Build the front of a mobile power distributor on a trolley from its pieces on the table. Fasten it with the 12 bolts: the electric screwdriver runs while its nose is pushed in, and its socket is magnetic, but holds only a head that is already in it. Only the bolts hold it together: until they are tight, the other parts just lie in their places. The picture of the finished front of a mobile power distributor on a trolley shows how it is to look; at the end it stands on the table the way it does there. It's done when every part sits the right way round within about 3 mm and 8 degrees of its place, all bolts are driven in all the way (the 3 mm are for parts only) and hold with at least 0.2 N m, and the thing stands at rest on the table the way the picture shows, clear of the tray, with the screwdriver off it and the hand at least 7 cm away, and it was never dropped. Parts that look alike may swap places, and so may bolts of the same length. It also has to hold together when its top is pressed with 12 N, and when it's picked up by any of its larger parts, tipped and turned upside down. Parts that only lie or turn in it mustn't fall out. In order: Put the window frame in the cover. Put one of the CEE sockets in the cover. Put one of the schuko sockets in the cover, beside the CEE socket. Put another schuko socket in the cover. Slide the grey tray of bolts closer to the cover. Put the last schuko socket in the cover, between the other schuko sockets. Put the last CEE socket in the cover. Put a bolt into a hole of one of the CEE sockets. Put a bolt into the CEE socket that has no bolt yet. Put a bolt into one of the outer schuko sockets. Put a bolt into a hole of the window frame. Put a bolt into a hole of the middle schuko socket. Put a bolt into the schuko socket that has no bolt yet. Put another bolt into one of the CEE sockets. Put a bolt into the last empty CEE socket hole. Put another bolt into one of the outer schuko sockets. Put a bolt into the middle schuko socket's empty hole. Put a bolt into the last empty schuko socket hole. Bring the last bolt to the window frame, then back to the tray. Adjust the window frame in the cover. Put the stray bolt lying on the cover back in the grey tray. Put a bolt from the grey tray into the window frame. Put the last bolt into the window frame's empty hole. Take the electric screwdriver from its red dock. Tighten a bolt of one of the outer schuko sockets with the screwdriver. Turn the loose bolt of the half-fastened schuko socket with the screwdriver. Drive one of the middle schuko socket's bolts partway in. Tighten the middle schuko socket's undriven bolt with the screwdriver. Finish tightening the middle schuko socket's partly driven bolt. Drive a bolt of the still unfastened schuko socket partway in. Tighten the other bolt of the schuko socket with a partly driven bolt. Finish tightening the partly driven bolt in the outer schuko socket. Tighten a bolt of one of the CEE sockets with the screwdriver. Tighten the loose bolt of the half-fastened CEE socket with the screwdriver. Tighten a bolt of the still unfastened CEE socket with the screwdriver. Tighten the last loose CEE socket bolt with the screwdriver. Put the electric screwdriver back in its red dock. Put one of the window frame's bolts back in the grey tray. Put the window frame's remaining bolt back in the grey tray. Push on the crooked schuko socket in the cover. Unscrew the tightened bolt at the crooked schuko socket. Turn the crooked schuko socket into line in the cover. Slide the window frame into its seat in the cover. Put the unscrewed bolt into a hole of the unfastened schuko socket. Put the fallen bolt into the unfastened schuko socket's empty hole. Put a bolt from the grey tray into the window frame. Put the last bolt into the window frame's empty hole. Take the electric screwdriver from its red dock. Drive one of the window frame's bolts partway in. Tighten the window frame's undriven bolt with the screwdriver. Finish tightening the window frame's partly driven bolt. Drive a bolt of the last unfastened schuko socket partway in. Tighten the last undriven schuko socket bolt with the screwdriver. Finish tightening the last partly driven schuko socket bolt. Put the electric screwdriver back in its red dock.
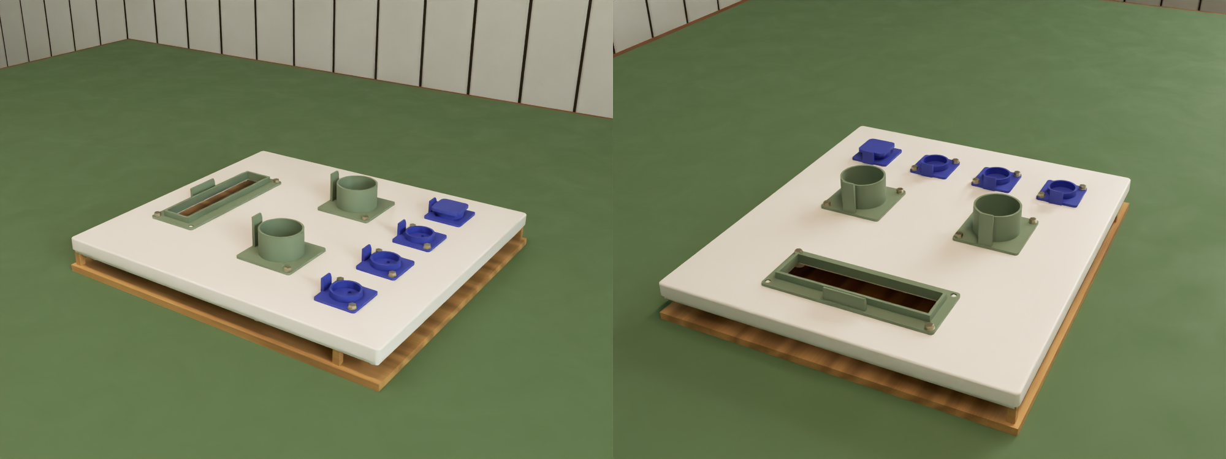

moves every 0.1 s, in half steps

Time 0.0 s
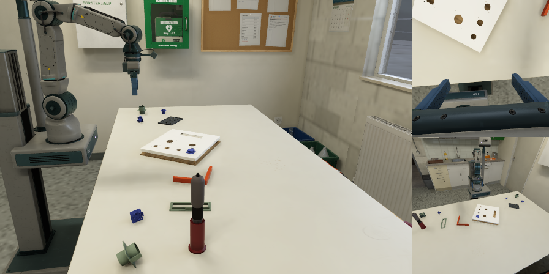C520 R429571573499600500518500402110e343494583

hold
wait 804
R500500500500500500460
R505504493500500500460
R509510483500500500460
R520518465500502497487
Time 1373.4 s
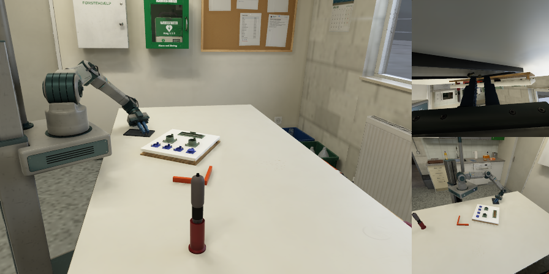C520 R424641640553547430580500560012e359559620

hold
hold
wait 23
R501500499501500499488
hold
R500500500500500500500
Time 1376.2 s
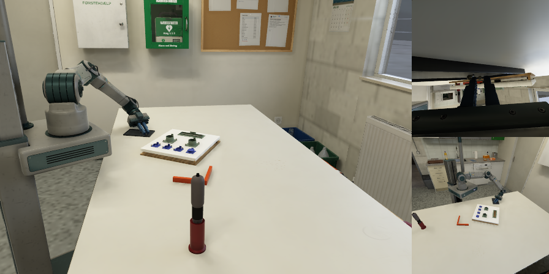C520 R424642639554547430580499560012e359559620

hold
hold
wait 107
R500496500
R500492500
R501484501504504502500
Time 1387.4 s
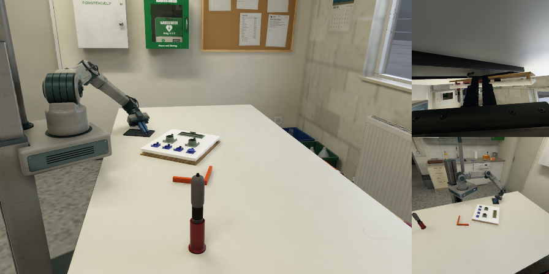C520 R424641640553548430580499560006e359559620

R503478503507508505500
R508478509515518508500
R515486516525530512500
R523492525536542516500
R527498532543550517500
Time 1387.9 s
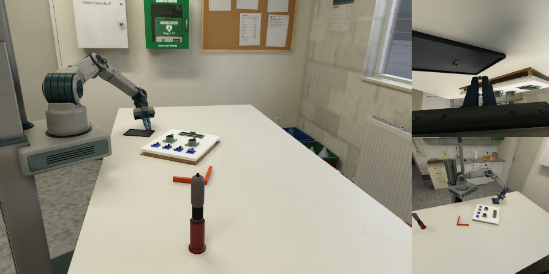C520 R427637643535563431590497542006e369550620

R530500535547556516500
R532500538548560513500
R535498538546562506500e571468486
R539498540544562500500
R542496537540564496500
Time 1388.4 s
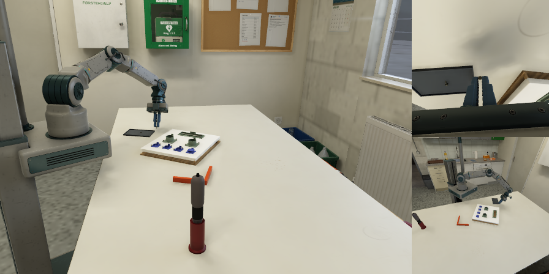C520 R437637654495591458599498483006e389542618

R545492534536568492500
R547492527532570490500
R549492526526570487500
R550490519520572487500e516486494
R549492515515574486500
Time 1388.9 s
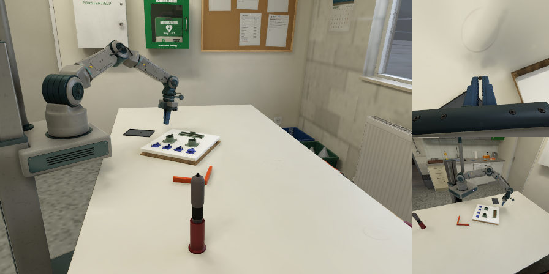C520 R450634660488598487569499427006e398536614

R548490508510576488500
R545490499507576490500
R541488495505576493500
R540488490503576494500e504502499
R537492485502576496500
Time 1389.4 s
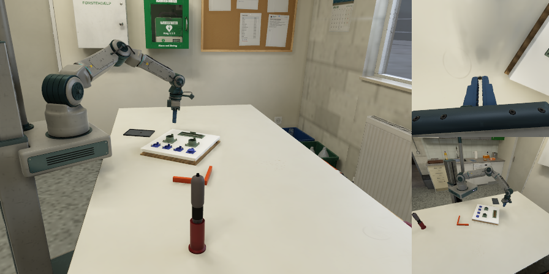C520 R460632660491600499513500401006e401535613

R535492479500576497500
R532490473499576496500
R530490467499576496500
R526490463496576496500
R523488460495576494500e481498506
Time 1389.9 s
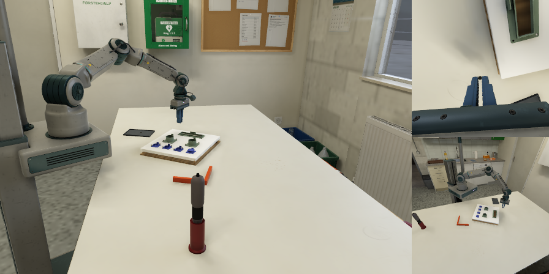C520 R468629652495600503447500415006e400533613

R519490455492576491500
R516492453489576491500
R516494450485574492500
R515492448482574492500
R509496451479568492500e488534511
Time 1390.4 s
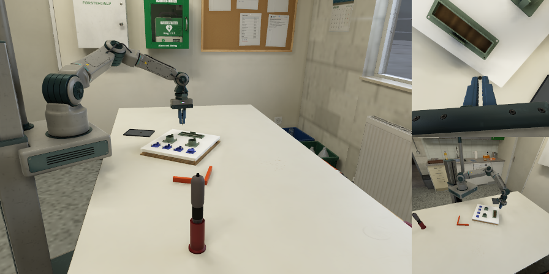C520 R473627638501600491404499474006e396535615

R502502455478560493500
R500514465482546498500
R501522477487530498500
R501526486493516498500
R499522496
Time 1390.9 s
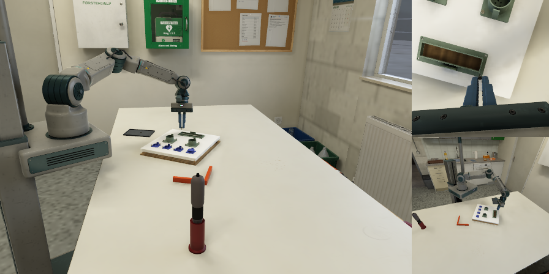C520 R473631631499598478400500504006e395543617

R499514499
R500506500
hold
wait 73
R500502500501500501500
R500504500503500500500
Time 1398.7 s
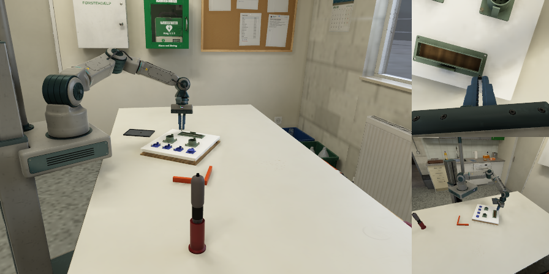C520 R472632631499598479400500504006e396544617

R503506500504500502500
R501506501503500500500
R501506499
hold
R500504500
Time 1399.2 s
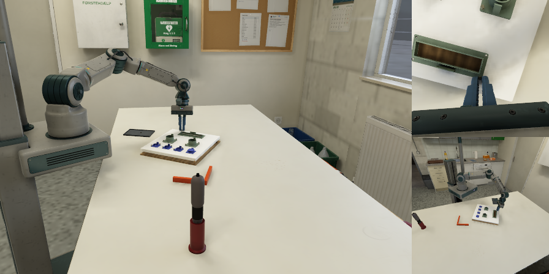C520 R473634631499598481400500504006e396544617

R500504500
R500504500
hold
hold
R500500500
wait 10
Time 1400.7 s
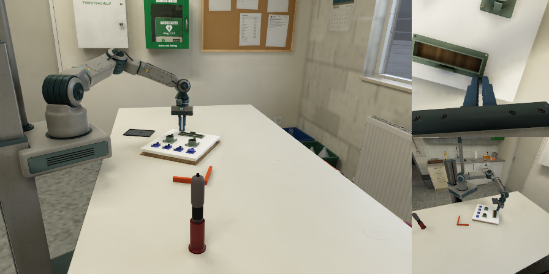C520 R473635632499598481400500504006e396545617

hold
hold
hold
hold
hold
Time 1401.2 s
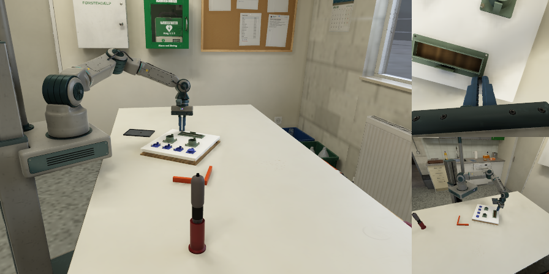C520 R473635632499598481400500504006e396545617

hold
hold
hold
hold
hold
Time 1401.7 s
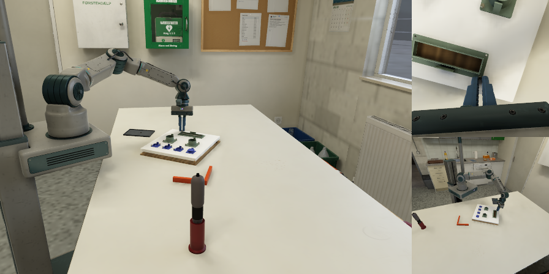C520 R473635632499598481400500504006e396545617

hold
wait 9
R500502500
R500504500
R500506500
R500506497
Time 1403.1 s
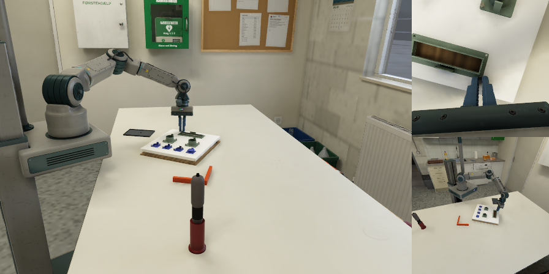C520 R473635632499598481400500504006e396545617

hold
hold
R499504499
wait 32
R499504499501500501514
R500504500501500501506
R500502500
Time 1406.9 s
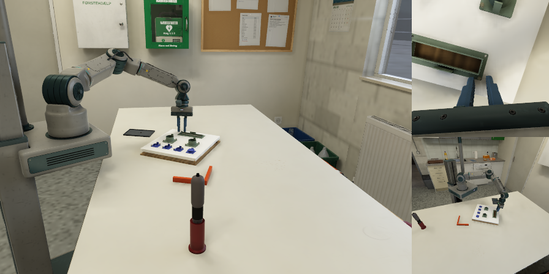C520 R473636631499598481400500504020e396545617

hold
hold
hold
hold
hold
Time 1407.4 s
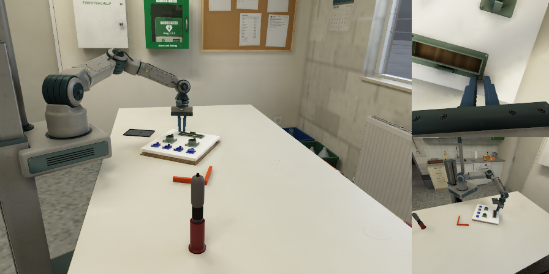C520 R473636631499598481400500504012e397545617

hold
hold
hold
hold
hold
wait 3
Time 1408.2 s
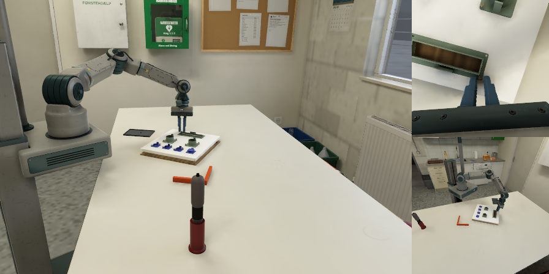C520 R473636631499598481400500504012e397545617

hold
hold
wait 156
R500498500
R500494500
R500488500
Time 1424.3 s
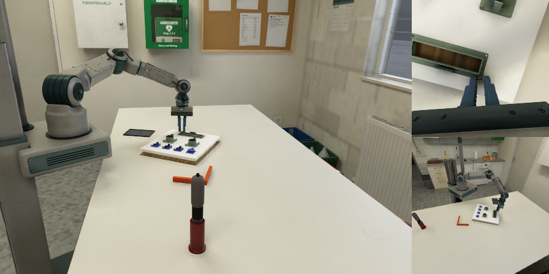C520 R473635631499598481400500504012e396544617

R497482500501500501500
R492476500504500504500
R472476499512500513500e497466494
R450478499522500524500
R426482506534498534500
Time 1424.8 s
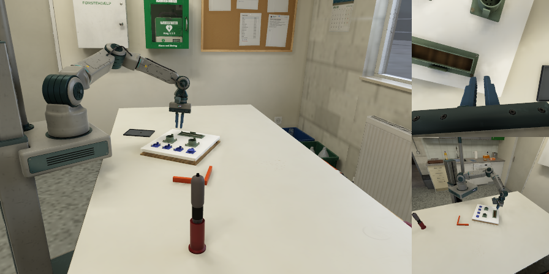C520 R467630631490599490401490503012e396537615

R409486513545498543500
R396490523555500545500e525430468
R394492530562502541500
R395488534568506532500e524444467
R401484534571512524500
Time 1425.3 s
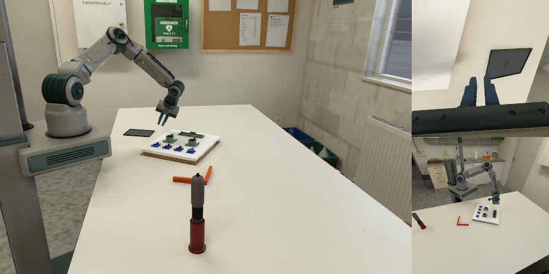C520 R444628637460586531409460492012e401519607

R411480533570518511500
R420478531569526501500e506474483
R430482518561532487500
R442492502552538477500
R454512483537538466500e464524525
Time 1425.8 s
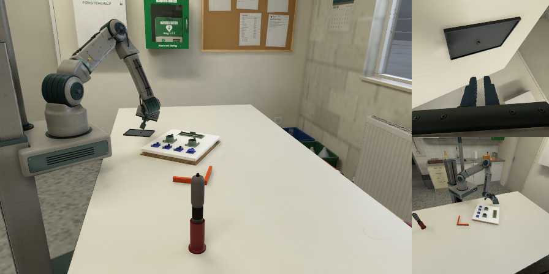C520 R421623644475549583405470490012e401513604

R464534467524538461500
R473546462510532464500
R482550460503524470500
R490540471499514482500
R494530484499508490500
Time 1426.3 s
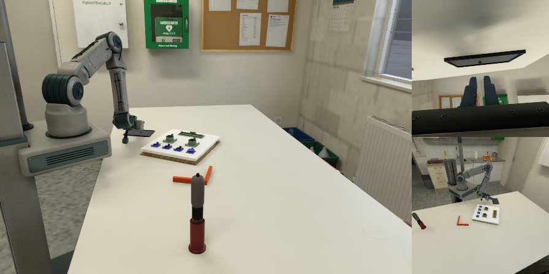C520 R415634635509543590401497512012e392526613

R497516494
hold
hold
hold
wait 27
R500502503
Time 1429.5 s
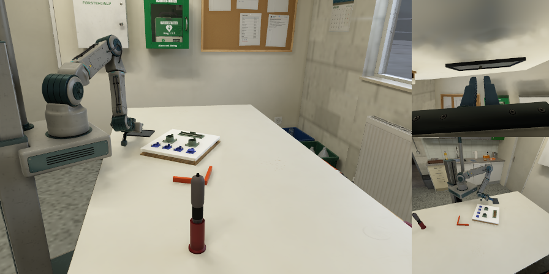C520 R414636634511543590401499513012e392529614

R501504510e510498496
R502508520e519496494
R506514533e526498493
R505518541e527500494
R504518540e531502493
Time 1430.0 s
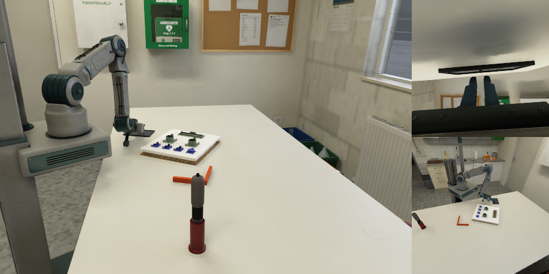C520 R415639642512543590401499513012e397528612

R502516531500498500500e529502493
R502512523e523504495
R501508516
R501506510e509502498
R500506506
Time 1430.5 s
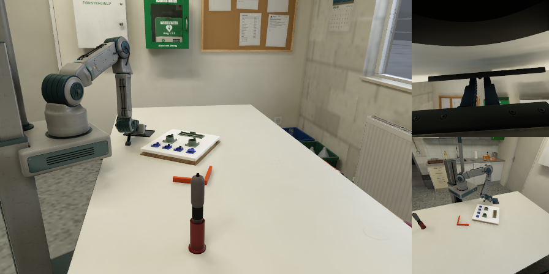C520 R416642647511543590401499512012e401529611

hold
hold
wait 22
R500500500500500500488
hold
hold
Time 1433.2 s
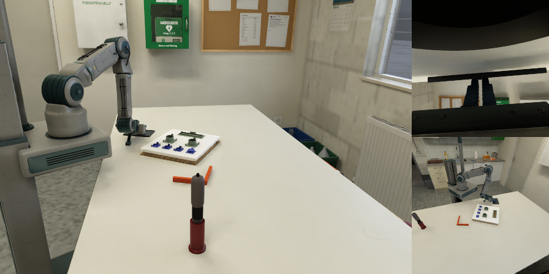C520 R416642647511543590401499512006e402529611

hold
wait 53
R500496500
R500490500
R501482499499496499500
R507476496496490498500
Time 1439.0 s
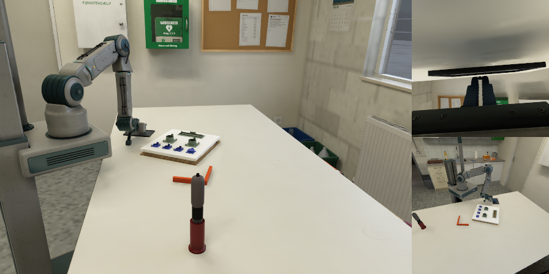C520 R416639647509543590401500510006e402527610

R514470492492478500500
R523466487486464499500
R532468479480448499500
R539472472476436495500e534454463
R548478467473430492500
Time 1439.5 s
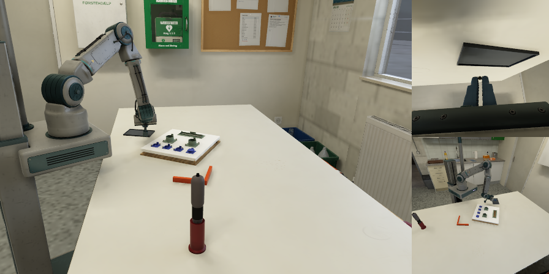C520 R422632643480555581403501476006e408515602

R550482465474428489500e519484482
R551484464475428485500
R552484462478428482500
R557486461480430481500e505516509
R560488461481430479500
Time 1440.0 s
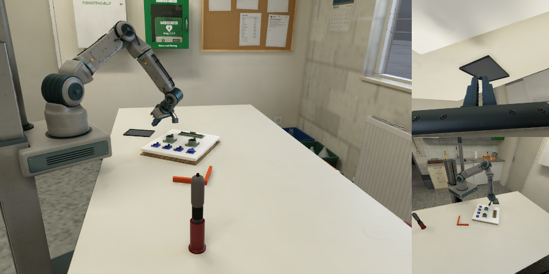C520 R438627632447576539441501419006e412514600

R557490464485428475500
R557492464490428474500e497524514
R558494466493430474500
R561496466495430474500
R565494467500430473500
